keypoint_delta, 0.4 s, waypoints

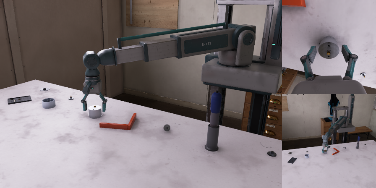R -213 480 1137, 1 100 0, -99 1 10, 76. Base. Camera 515, 0 34 94, 100 0 0

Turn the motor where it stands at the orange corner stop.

R500504500460500504540500496
